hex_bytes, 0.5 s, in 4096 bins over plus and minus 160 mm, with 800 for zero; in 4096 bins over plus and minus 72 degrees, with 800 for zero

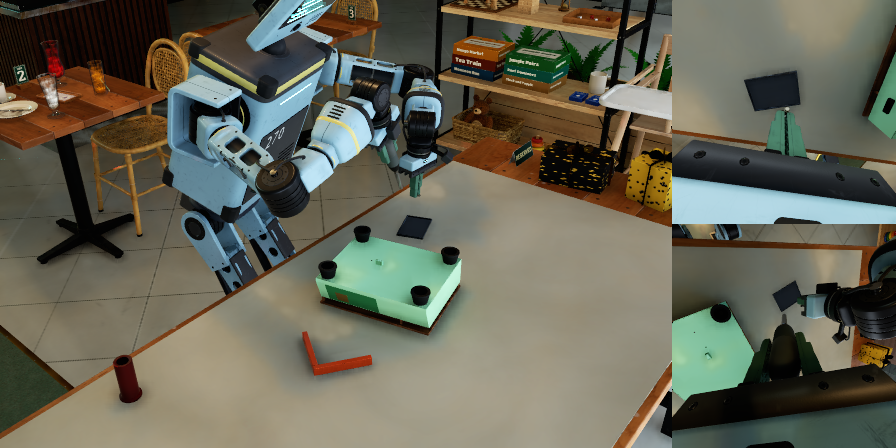R 106 738 1606, 23 89 39, 51 -45 73, 32. L 188 927 1747, -6 100 4, -69 -1 -73, 2. Base. Camera 1060, -2 51 86, 100 4 0

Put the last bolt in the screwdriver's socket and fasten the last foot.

7DC9379F77C583373DFFF7B37FC7057D3929B7AFFF800800800
